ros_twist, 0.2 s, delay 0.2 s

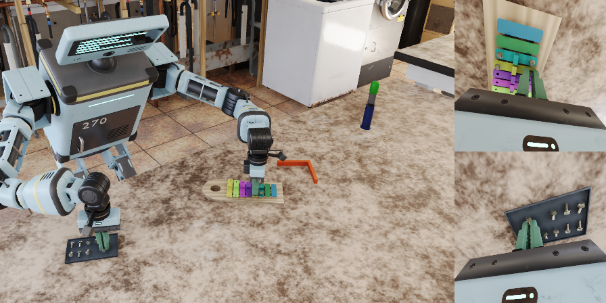R 554 -236 16, 0 0 -100, -48 -88 0, 4. L 638 284 38, 0 0 -100, 75 -66 0, 7. Base. Camera 1482 -535 915, -66 54 -53, 62 78 3

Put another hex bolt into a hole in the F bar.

right_twist: {linear: {x: 0.000, y: 0.000, z: 0.000}, angular: {x: 0.00, y: 0.00, z: 0.00}}
right_gripper: {position: 0.000}
left_twist: {linear: {x: 0.000, y: 0.000, z: 0.000}, angular: {x: 0.00, y: 0.00, z: 0.00}}
left_gripper: {position: 0.000}
cmd_vel: {linear: {x: 0.000, y: 0.000}, angular: {z: 0.00}}
